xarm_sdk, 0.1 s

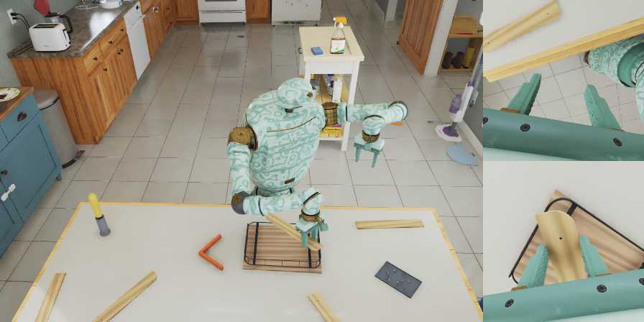R 594 -178 122, 9 -2 -100, 24 -97 4, 44. L 439 200 272, 0 0 -100, -87 -48 -1, 62. Base. Camera 1424 -825 1305, -73 32 -60, 43 90 -4
right.set_servo_cartesian([593.6, -178.2, 122.4, 177.8, -4.8, 14.2])
right.set_gripper_position(342)
left.set_servo_cartesian([438.7, 200.5, 272.1, -179.7, 0.1, -61.0])
left.set_gripper_position(481)
base.move(0.0, 0.0, 0.0)

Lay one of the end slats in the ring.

right.set_servo_cartesian([596.0, -181.8, 115.8, 176.0, -3.8, 31.9])
right.set_gripper_position(306)
left.set_servo_cartesian([438.5, 200.9, 271.6, -179.7, 0.1, -60.8])
